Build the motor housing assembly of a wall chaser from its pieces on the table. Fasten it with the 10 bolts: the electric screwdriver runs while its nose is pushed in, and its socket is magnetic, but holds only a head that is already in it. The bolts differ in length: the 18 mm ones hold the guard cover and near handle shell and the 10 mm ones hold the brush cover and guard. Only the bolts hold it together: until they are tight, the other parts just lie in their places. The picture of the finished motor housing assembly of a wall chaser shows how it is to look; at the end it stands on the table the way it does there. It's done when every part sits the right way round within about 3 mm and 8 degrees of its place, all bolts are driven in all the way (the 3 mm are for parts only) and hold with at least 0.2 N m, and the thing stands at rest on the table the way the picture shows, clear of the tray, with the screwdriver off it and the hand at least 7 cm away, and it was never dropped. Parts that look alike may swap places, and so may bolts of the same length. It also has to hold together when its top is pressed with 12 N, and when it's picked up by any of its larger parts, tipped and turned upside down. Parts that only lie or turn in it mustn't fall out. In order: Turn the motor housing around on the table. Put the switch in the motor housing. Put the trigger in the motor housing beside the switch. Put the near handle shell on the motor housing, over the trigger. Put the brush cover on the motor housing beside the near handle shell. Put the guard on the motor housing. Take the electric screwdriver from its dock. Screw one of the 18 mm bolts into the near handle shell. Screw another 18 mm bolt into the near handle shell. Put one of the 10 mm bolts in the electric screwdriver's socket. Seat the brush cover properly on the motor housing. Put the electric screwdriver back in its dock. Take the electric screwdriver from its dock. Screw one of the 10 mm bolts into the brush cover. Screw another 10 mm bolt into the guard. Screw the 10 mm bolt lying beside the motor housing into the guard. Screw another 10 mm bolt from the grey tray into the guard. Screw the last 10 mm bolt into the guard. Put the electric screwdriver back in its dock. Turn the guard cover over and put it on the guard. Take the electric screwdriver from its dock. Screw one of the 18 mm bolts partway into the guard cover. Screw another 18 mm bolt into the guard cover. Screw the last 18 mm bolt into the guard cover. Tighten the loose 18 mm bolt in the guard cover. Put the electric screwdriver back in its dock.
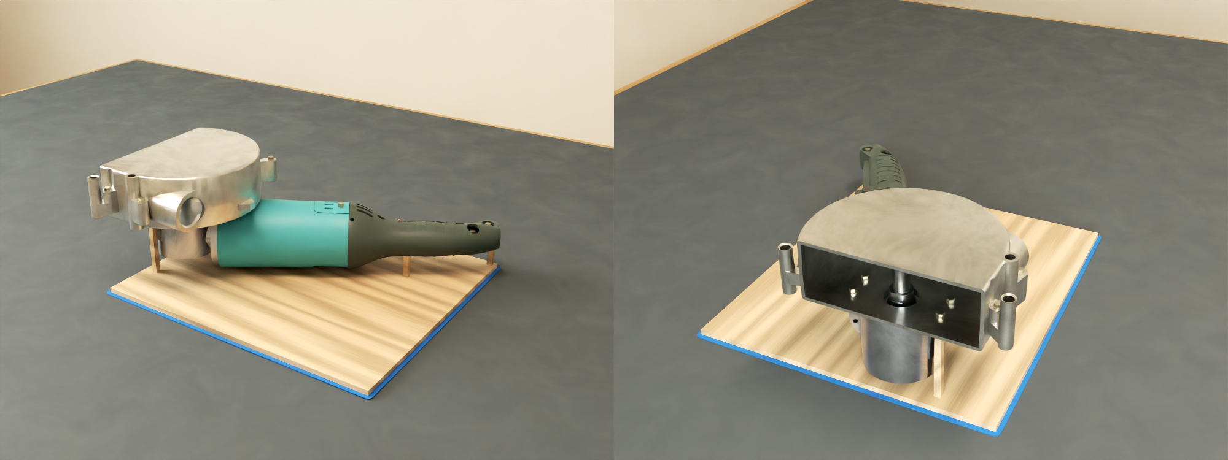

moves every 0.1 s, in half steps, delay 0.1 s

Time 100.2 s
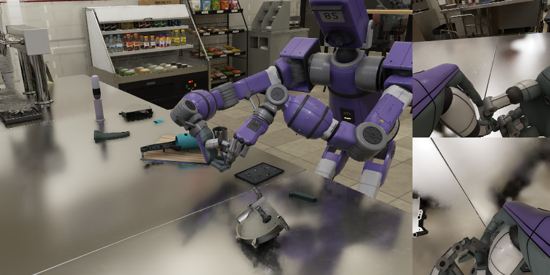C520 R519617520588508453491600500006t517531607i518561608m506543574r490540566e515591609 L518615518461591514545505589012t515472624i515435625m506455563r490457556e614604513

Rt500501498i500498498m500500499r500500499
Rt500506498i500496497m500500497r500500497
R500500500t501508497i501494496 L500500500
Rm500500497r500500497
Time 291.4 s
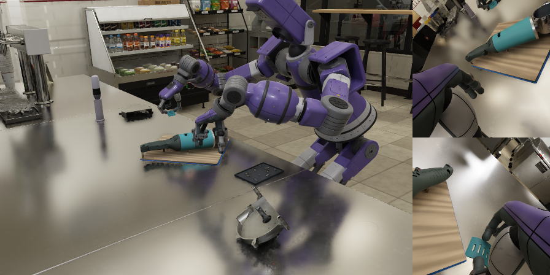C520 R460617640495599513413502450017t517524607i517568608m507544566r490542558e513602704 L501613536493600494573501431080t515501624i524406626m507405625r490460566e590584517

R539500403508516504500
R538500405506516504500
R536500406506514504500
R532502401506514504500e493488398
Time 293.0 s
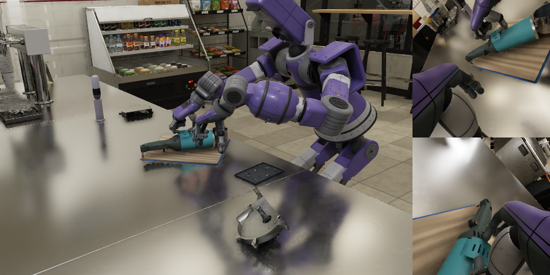C520 R475624599494597524404501471017t517524607i517567608m507544566r490542558e510601666 L501613536493600494573501431080t515501624i524406626m507405625r490460566e590584517

hold
hold
hold
Rt499502499
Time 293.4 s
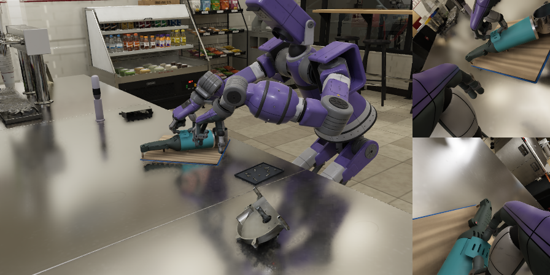C520 R475624599494597524404501471017t518524607i517568608m507544566r490542558e510601666 L501613536493600494573501431080t515501624i524406626m507405625r490460566e590584517

hold
hold
hold
hold
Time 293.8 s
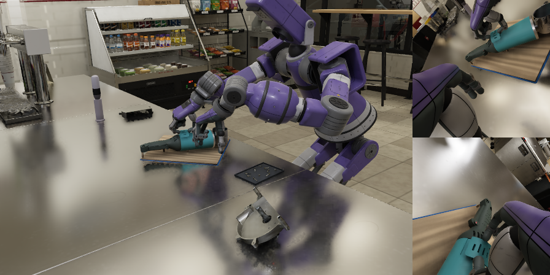C520 R475624599494597524404501471017t518524607i517568608m507544566r490542558e510601666 L501613536493600494573501431080t515501624i524406626m507405625r490460566e590584517

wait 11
Ri500496498
hold
hold
hold
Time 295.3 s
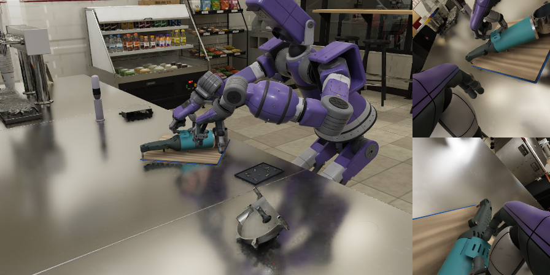C520 R475624599494597524404501471017t518524607i517568608m507544566r490542558e510601666 L501613536493600494573501431080t515501624i524406626m507405625r490460566e590584517

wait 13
R500502500497500499500
R501502502489498498500
R501502502483498495500
R499506503
R498508501
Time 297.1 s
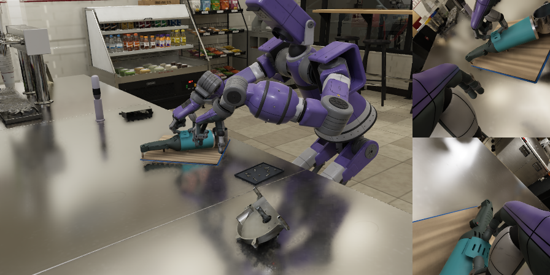C520 R476624599495598517405501470017t518524607i517568608m507544566r490542558e510603668 L501613536493600494573501431080t515501624i524406626m507405625r490460566e590584517

R499508498
R500506500
hold
R500502500
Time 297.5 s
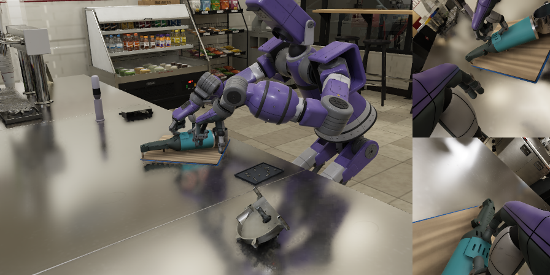C520 R475626599496599516405501470017t518524607i517568608m507544566r490542558e510604669 L501613536493600494573501431080t515501624i524406626m507405625r490460566e590584517

R500502500
hold
hold
hold
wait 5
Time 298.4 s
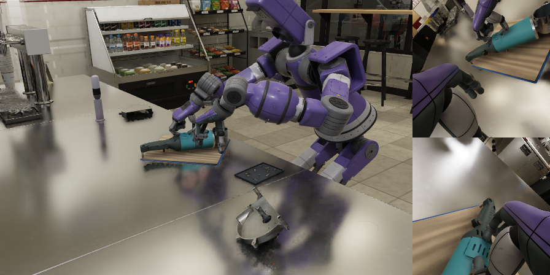C520 R475626599496599516405501470017t518524607i517568608m507544566r490542558e511604669 L501613536493600494573501431080t515501624i524406626m507405625r490460566e590584517

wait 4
Rt499502498
hold
hold
Rt499502499
Ri501495498
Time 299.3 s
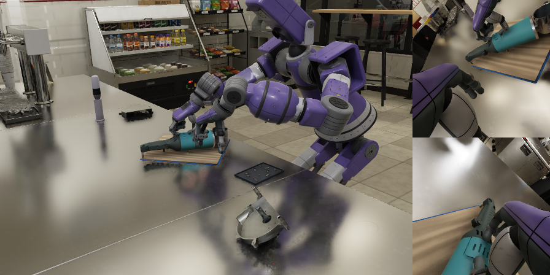C520 R475626599496599516405501470016t517525607i517568608m507544566r490542558e511604669 L501613536493600494573501431080t515501624i524406626m507405625r490460566e590584517

hold
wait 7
Rt500502499
hold
hold
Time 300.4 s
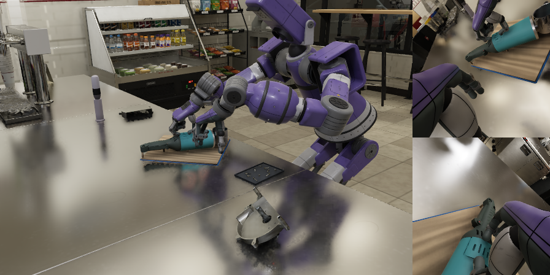C520 R475626599496599516405501470016t517524607i517568608m507544566r490542558e511604669 L501613536493600494573501431080t515501624i524406626m507405625r490460566e590584517

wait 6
R501502502
hold
Ri501496499
Rt500501500i500499500
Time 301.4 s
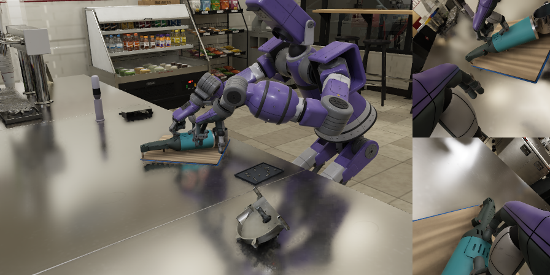C520 R475626599496599516405501470017t517524607i517568608m507544566r490542558e511605669 L501613536493600494573501431080t515501624i524406626m507405625r490460566e590584517

Rt500499500i500501500
Rt500498500
Rt500497500i500502500
Rt499497500i499504500
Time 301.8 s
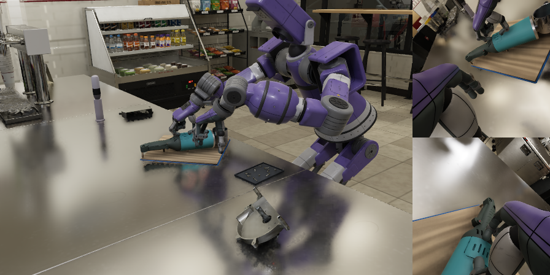C520 R475626599496599516405501470018t517524607i517568608m507544566r490542558e511605669 L501613536493600494573501431080t515501624i524406626m507405625r490460566e590584517

Rt499497500i499505500
Rm500500504r500499504
Rm500500506r500499505
Rm500500506r500499505
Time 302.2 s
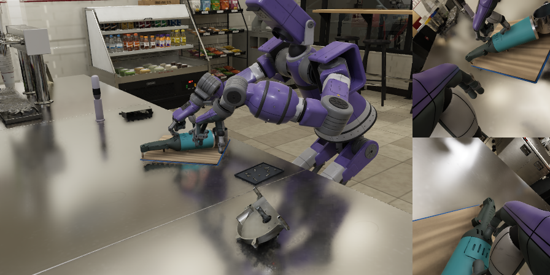C520 R475626599496599516405501470024t516520607i516573608m507544567r490541559e511605669 L501613536493600494573501431080t515501624i524406626m507405625r490460566e590584517

Rt500501500m500500504r500499504
hold
hold
Rm500500501
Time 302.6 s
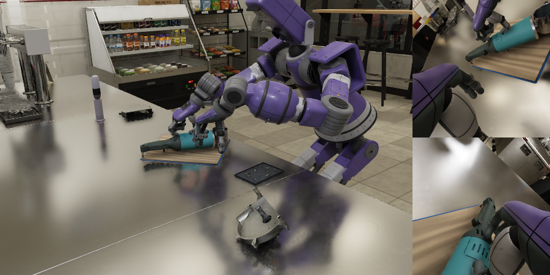C520 R475626599496599516405501470023t516521607i516574608m506544574r490540566e511605669 L501613536493600494573501431080t515501624i524406626m507405625r490460566e590584517

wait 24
R499502503
hold
R499502503t500503500i500497500
Rt500502499i500497499m500500499
Rt500504499i501496499m500500497r500501498
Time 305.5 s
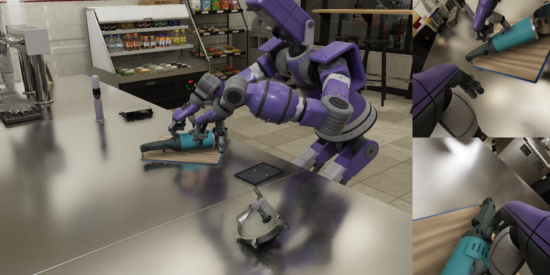C520 R475626600496599516405501470022t517521607i517572608m506544574r490540566e511605670 L501613536493600494573501431080t515501624i524406626m507405625r490460566e590584517

Rt500504499i500497499r500500497
Ri500497499m500500497r500500497
Rt500499501i500501501m500500503r500500502
Rt501499501i500501501
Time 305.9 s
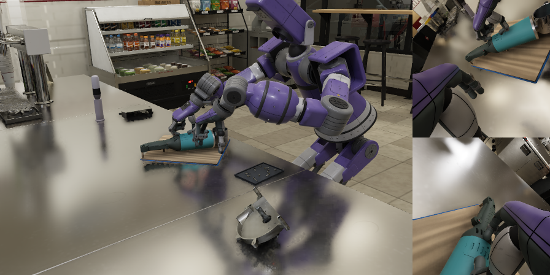C520 R475627600496599516405501470016t517525606i517569607m507544571r490540563e511605670 L501613536493600494573501431080t515501624i524406626m507405625r490460566e590584517

Rt500499500i500499500m500500502
Rt500502499i500496499m500500498r500500498
Rt500503499m500500497r500500497
Ri500496499m500500497r500500497
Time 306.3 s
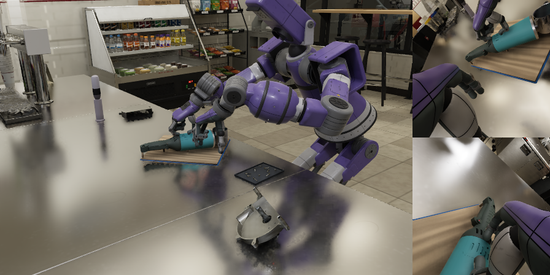C520 R475627600496599516405501470015t517526605i517568607m507544573r490540564e511605670 L500613536493600494573501431080t515501624i524406626m507405625r490460566e590584517

Rt500502500m500500497r500500497
Rm500500497r500500497
Rt500501500i500496499m500500497r500500497
Ri501496499m500500497r500501498
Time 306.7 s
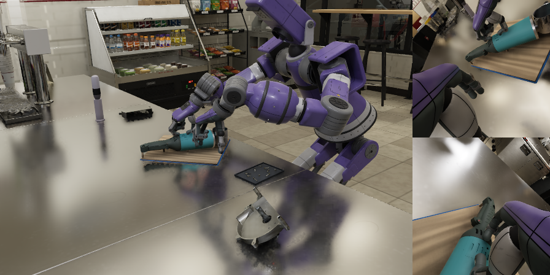C520 R475627600496599516405501470012t517528605i517568607m507544569r490540560e511605670 L500613536493600494573501431080t515501624i524406626m507405625r490460566e590584517

Rt500497501i500501501m500500506r500500506
Rm500500506r500499506
Rm500500506r500500506
R500498500r500500502
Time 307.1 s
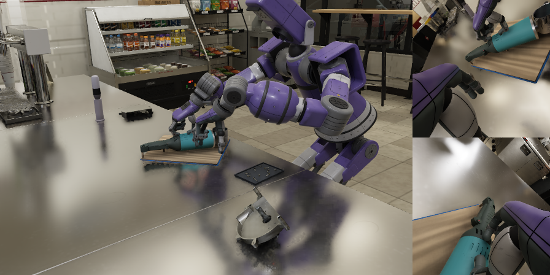C520 R475626600496599516405501470015t517526606i517568608m507543573r490540565e511605670 L501613536493600494573501431080t515501624i524406626m507405625r490460566e590584517

R500496500t500498500i499502500
Rt500496500i499505500
Rt500496500i500504500
Ri500502500
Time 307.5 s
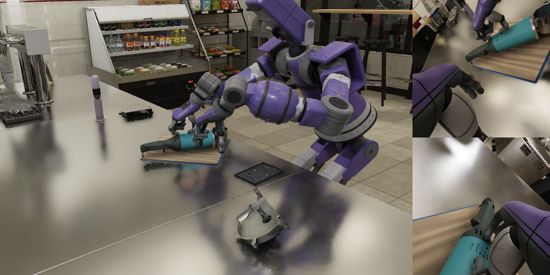C520 R475626600496599516405501470021t517522606i517573608m507543575r490540566e511604670 L501613536493600494573501431080t515501624i524406626m507405625r490460566e590584517

hold
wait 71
R501482497
R502456495
R502440495
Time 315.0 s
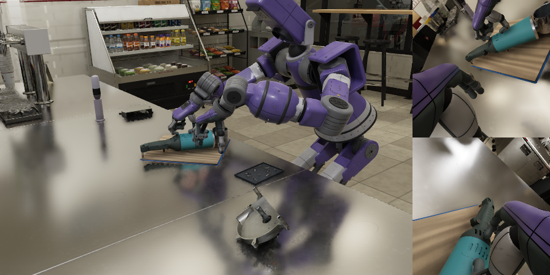C520 R475623600496599516405501470022t517522606i517573608m507543575r490540566e510602668 L500613536493600494573501431080t515501624i524406626m507405625r490460566e590584517

R499440498
R498456501
hold
hold
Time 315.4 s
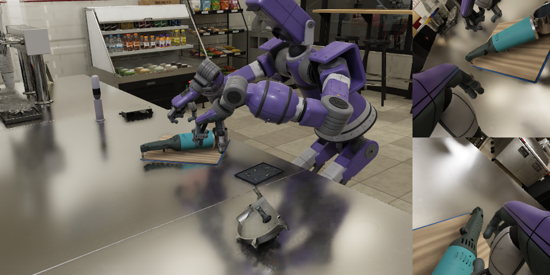C520 R475613599496599516405501470022t517522606i517573608m507543575r490540566e508598666 L501613536493600494573501431080t515501624i524406626m507405625r490460566e590584517

hold
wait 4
B499502500
B499505500
B498509500
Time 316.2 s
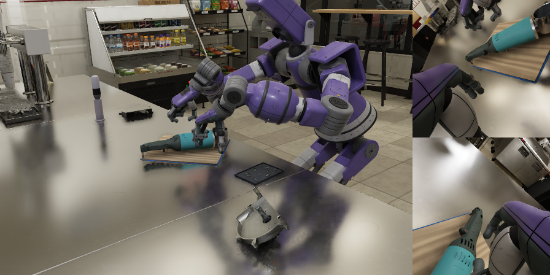C520 R476613599496599516405501470022t517522606i517573608m507543575r490540566e509598665 L501613536493600494573501431080t515501624i524406626m507405625r490460566e590584516

B497513500
B495517500
B494519500
B494522500
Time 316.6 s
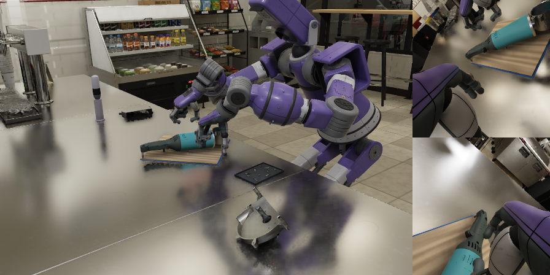C520 R479613594496599516405501470022t517522606i517573608m507543575r490540566e511598661 L504613532493600494573501431080t515501624i524406626m507405625r490460566e593584512

B493525500
B493527500
B492530500
B491532500
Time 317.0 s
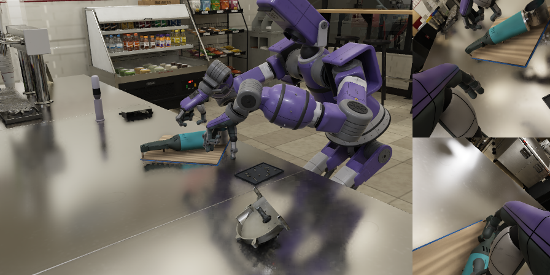C520 R486613584496599516405501470022t517522606i517573608m507543575r490540566e520598650 L511613521493600494573501431080t515501624i524406626m507405625r490460566e601584501

B491535500
B491536500
B490537500
B489537500
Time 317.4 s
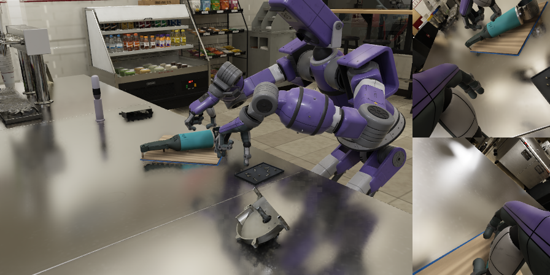C520 R494613573496599516405501470022t517522606i517573608m507543575r490540566e527598640 L519613510493600494573501431080t515501624i524406626m507405625r490460566e608584491

B489538500
B489539500
B490539500
B490538500
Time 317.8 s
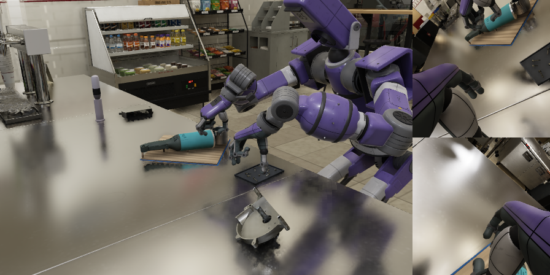C520 R505613559496599516405501470022t517522606i517573608m507543575r490540566e537598626 L530613496493600494573501431080t515501624i524406626m507405625r490460566e619584477

R500500500 B490536500
B490535500
B491535500
B491534500
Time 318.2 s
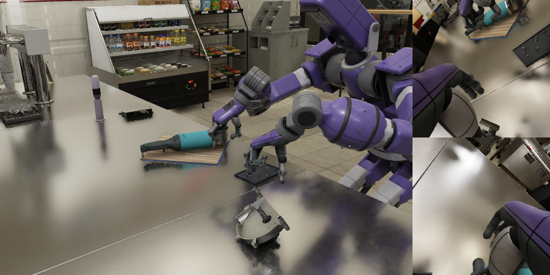C520 R514613545496599516405501470022t517522606i517573608m507543575r490540566e547598612 L540613482493600494573501431080t515501624i524406626m507405625r490460566e629584463

B491531500
B492528500
B493526500
B494524500
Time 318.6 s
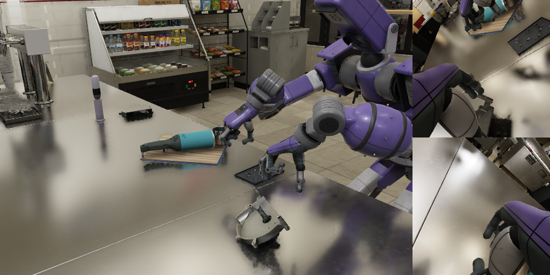C520 R523612533496599516405501470022t517522606i517573608m507543575r490540566e555598600 L548613471493600494573501431080t515501624i524406626m507405625r490460566e637584451

B495521500
B495517500
B496514500
B497511500
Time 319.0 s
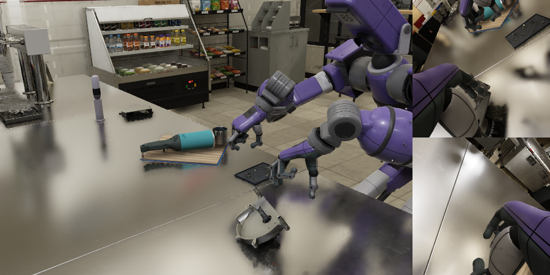C520 R529613525496599516405501470022t517522606i517573608m507543575r490540566e562598591 L554613462493600494573501431080t515501624i524406626m507405625r490460566e644584442

B498507500
B499504500
B500501503
B500500512
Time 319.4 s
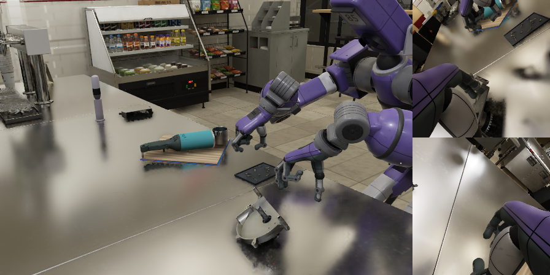C520 R531613523496599516405501470022t517522606i517573608m507543575r490540566e563598589 L556613460493600494573501431080t515501624i524406626m507405625r490460566e645584441

B500500523
B500500535
B500500545
B500500553
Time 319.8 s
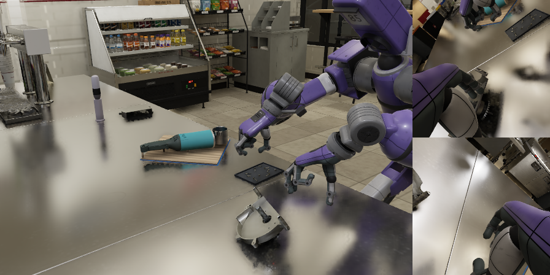C520 R535613511495599515407501462022t517522606i517573608m507543575r490540566e561598578 L565613451494600494578501438080t515501624i524406626m507405625r490460566e658584439

B500500561
B500500568
B500500573
B500500578
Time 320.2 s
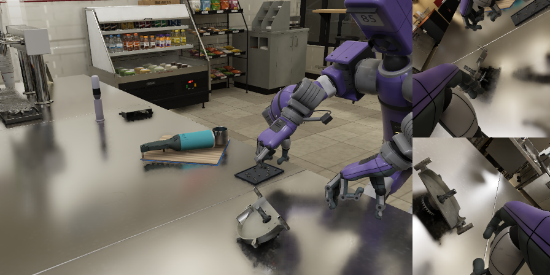C520 R545613490492599514415501448022t517522606i517573608m507543575r490540566e561598563 L585613435495600493587501451080t515501624i524406626m507405625r490460566e676584438

B500500579
B500500577
B500500575
B500500572
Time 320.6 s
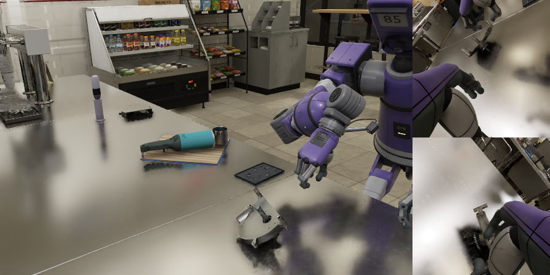C520 R567613462489599512429501429022t517522606i517573608m507543575r490540566e565598537 L618613418497600492596501473080t515501624i524406626m507405625r490460566e706584443

B500500568
B500500558
B500500551
B500500541
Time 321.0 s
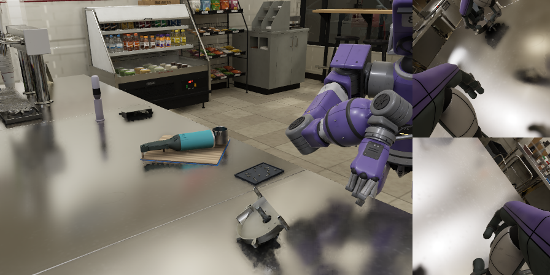C520 R590613443487599510445501416022t517522606i517573608m507543575r490540566e573598516 L650613411498600491600501493080t515501624i524406626m507405625r490460566e731584452

B500500531
B500500519
B500500509
hold
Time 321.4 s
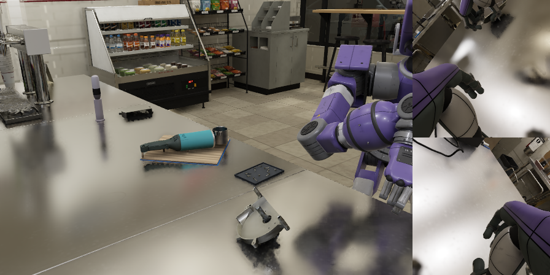C520 R603613436486599508454501411022t517522606i517573608m507543575r490540566e579598506 L665613409499600491600501503080t515501624i524406626m507405625r490460566e742584459

hold
hold
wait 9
Rt500499501i500501502
Rt501495508i500507510m499501511
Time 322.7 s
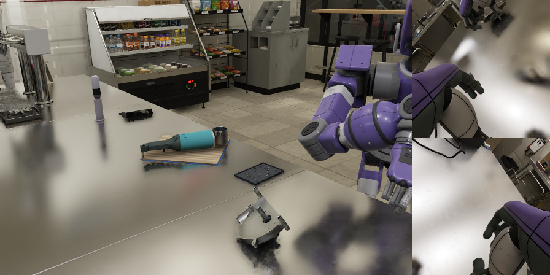C520 R603613436486599508454501411022t517521606i517573608m507543575r490540566e579598506 L665613409499600491600501503080t515501624i524406626m507405625r490460566e742584459

Rt501484516i501520516m498515534
Rt501474515i504527513m499537546
Rt498473507i507522504m501557535
Rt499484501m502546515
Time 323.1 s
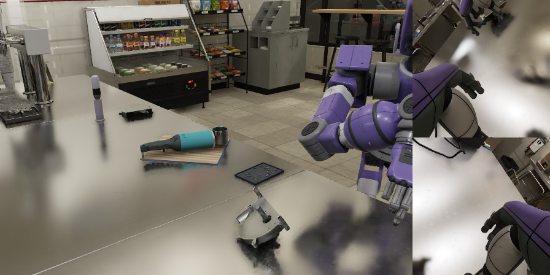C520 R603613436486599508454501411070t518500624i519600625m505568619r490540566e579598506 L665613409499600491600501503080t515501624i524406626m507405625r490460566e742584459

Rt498494500m501527502
Rt498497500
hold
hold
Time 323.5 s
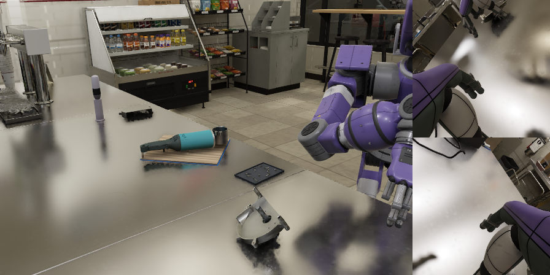C520 R603613436486599508454501411096t515488623i523601626m506606626r490540566e579598506 L665613409499600491600501503080t515501624i524406626m507405625r490460566e742584459

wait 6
Rt500503501i501502499m500497499
R492492501500498500500t500502501i501503499m500498500
R479482501500496500500m500499500
R455482506501490497500i500504499
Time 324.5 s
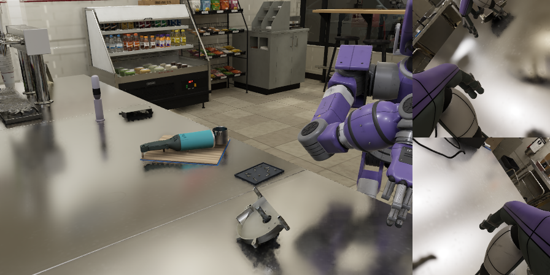C520 R603612436486599508455501411096t515489623i524600626m506604625r490540566e578598506 L666613409499600491600501503080t515501624i524406626m507405625r490460566e742584459

R430492513502484495500
R409498519502480495500
R397498521502478495500
R396498519502478495500
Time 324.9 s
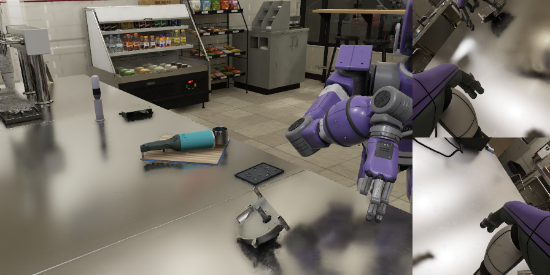C520 R589610438487599508465503407096t515489624i524604625m506605625r490540566e569597513 L665613409499600491600501503080t515501624i524406626m507405625r490460566e742584459

R397500516502478495500
R397500516502478495500
R401498519502478495500e460482547
R401498519501480496500
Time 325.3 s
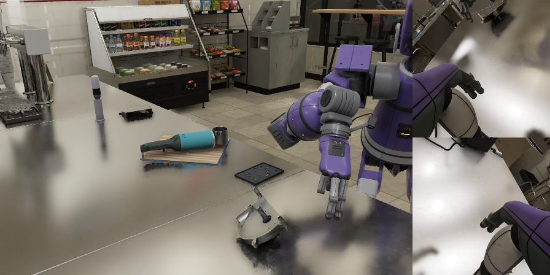C520 R563609442490599508483506402096t515489624i524604625m506605625r490540566e556595527 L665613409499600491600501503080t515501624i524406626m507405625r490460566e742584459

R394502520500480494500
R394508520502478495500
R402514517502480495500
R430526513501486497500
